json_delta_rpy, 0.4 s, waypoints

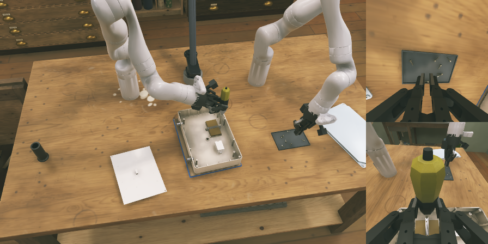R 344 59 184, -7 85 -52, 100 9 1, 33. L 448 395 69, -2 -19 -98, 18 -97 18, 10. Camera 1148 -214 1131, -61 8 -79, 14 99 0

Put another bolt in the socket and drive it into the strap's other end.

{"right": {"position": {"x": -0.2, "y": -0.4, "z": 1.1}, "rotation": {"roll": 0.1, "pitch": 0.0, "yaw": 0.0}, "grip": 0.28}, "left": {"position": {"x": 4.2, "y": 21.7, "z": -2.5}, "rotation": {"roll": 8.9, "pitch": 1.2, "yaw": 14.7}}}
